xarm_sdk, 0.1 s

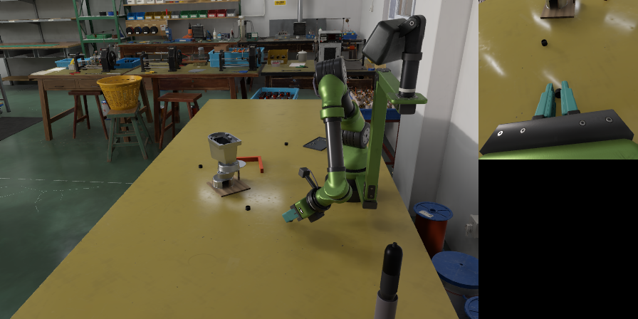R 199 239 33, 57 -47 -68, -61 -79 3, 16. Camera 173 1244 648, 16 -91 -39, -99 -16 -4
arm.set_servo_cartesian([199.2, 238.7, 33.4, 177.7, -47.5, -36.2])
arm.set_gripper_position(143)

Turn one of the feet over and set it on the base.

arm.set_servo_cartesian([197.8, 239.5, 34.5, 178.3, -56.0, -37.6])
arm.set_gripper_position(0)
